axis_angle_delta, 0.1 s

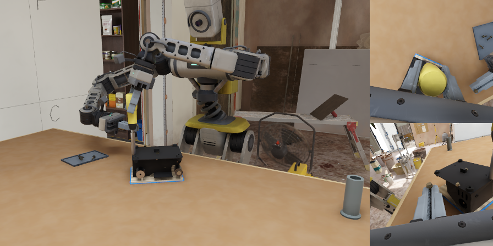R 381 -128 126, -16 97 -16, 99 17 0, 4. L 516 -35 233, 27 -23 -94, -65 -76 0, 34. Base. Camera 1280 602 418, -84 -48 -23, -50 87 0

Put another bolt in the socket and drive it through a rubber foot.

right position: 0.0 0.0 0.0; gripper: 0.0
left position: 0.0 0.0 -0.3; rotation: -0.44 0.83 -0.34 0.2; gripper: 2.4
base: 0.0 0.0 0.0
